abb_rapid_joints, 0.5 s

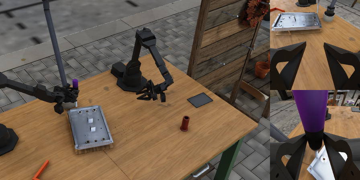R joints 66 -1 123 94 39 66, 125 -8 953, -29 88 -38, 95 31 0, 31. L joints 5 10 111 50 94 49, 332 289 913, -46 -73 -51, -84 54 0, 40. Camera 1455 -764 2194, -58 52 -63, 63 77 7
T_ROB_R: MoveAbsJ [66.2,-0.9,123.0,94.3,38.5,66.0], vmax, fine, tool0;
T_ROB_R: g_MoveTo 30.8;
T_ROB_L: MoveAbsJ [5.1,10.1,111.2,50.0,94.2,49.4], vmax, fine, tool0;
T_ROB_L: g_MoveTo 39.7;

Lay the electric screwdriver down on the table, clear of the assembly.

T_ROB_R: MoveAbsJ [66.1,-2.7,121.2,89.8,38.6,71.1], vmax, fine, tool0;
T_ROB_R: g_MoveTo 20.8;
